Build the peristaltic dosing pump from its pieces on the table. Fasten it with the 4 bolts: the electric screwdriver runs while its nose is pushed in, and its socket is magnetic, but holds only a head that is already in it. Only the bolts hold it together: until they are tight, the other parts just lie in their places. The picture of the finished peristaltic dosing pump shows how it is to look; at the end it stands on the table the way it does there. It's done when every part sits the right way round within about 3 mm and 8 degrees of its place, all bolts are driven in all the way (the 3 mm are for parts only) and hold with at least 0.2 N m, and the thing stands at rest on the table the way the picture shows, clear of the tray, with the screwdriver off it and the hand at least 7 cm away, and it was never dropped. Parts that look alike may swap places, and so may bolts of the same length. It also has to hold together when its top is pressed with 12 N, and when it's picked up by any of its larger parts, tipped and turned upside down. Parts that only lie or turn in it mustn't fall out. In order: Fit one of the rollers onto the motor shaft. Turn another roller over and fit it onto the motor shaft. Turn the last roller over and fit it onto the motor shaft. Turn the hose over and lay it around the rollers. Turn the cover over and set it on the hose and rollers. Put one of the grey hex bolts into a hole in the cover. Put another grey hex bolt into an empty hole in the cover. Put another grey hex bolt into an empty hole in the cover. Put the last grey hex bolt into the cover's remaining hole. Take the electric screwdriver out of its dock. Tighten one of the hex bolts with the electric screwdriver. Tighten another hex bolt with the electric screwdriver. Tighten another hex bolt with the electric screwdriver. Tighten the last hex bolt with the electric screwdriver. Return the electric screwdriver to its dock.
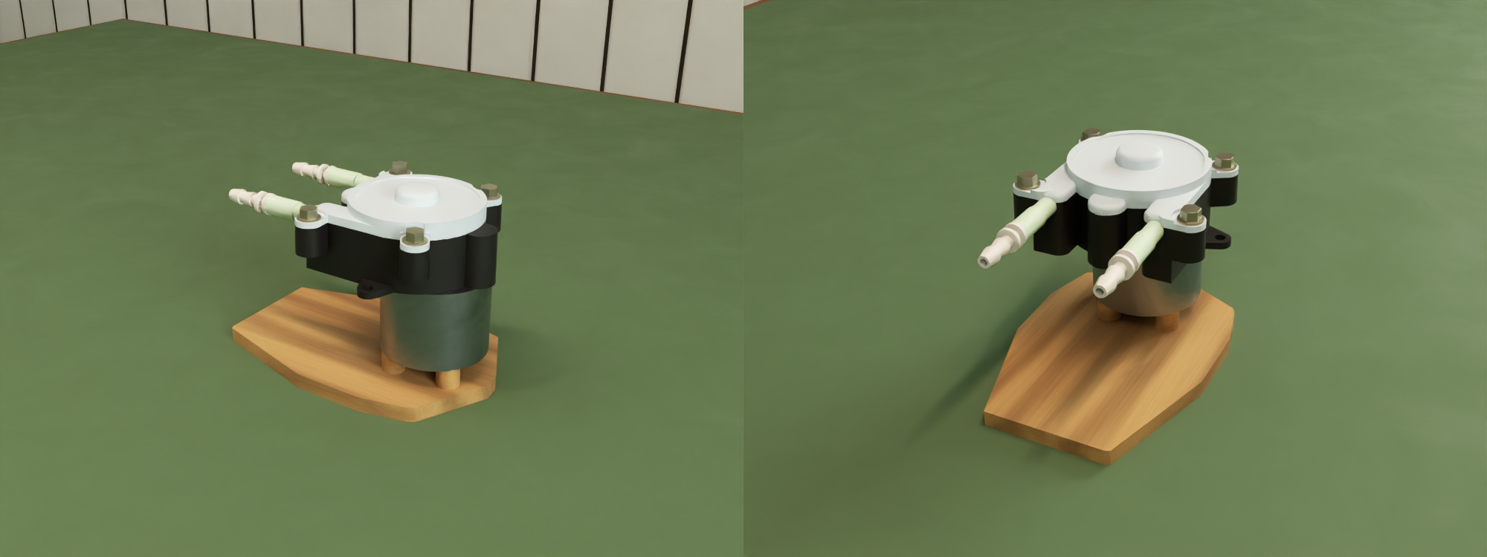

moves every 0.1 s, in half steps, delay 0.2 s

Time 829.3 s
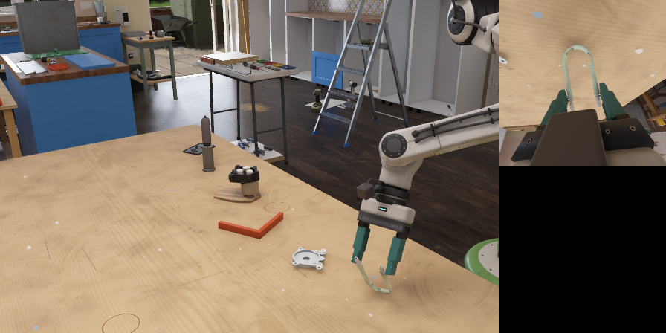C521 R554639469471588463576499435062e642549465

R502492501470500525500
R500494503469500527500
R500498503469500527500
R500498500470500525500
R500500500470500525500
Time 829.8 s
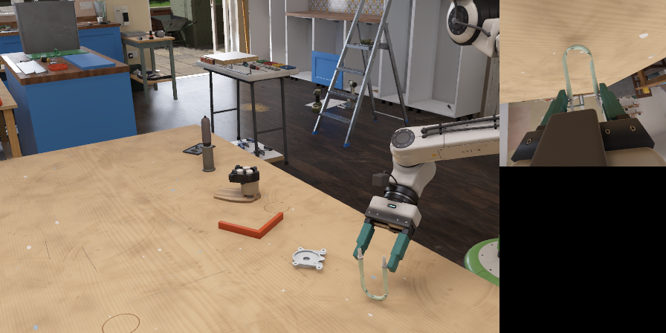C521 R555636469451563440577499436062e650561470

R502500501469500527500
R502502501469500527500
R500504500470500525500
R500510500476500520500e508548533
R502516504485500514500
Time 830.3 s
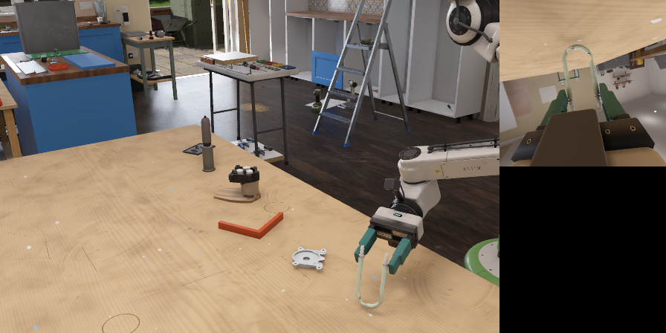C521 R555637469440532427577499436062e656576479

R507520507498500503500
R509522511509500491500
R514520518520500482500
R518522523529500477500
R518520523533500472500
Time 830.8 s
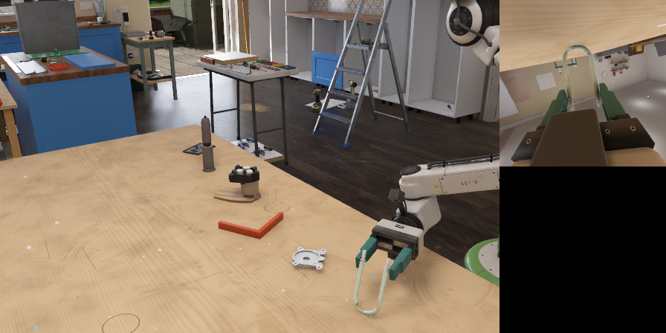C521 R556640471438519424577499436062e657583484

R518518520533500472500
R518518520533502472500
R519518521533502472500
R518520520531500473500
R518520520531500473500e481468479
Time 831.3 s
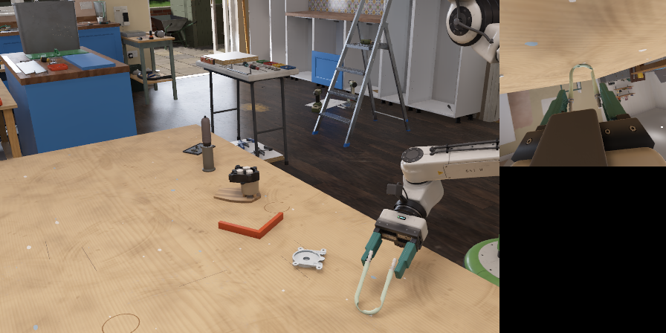C521 R561645477445551434577499436062e657574478

R516520519530500472500
R514520518531500473500
R513520517531500473500
R512520514531500473500
R511520513531500473500e464468482
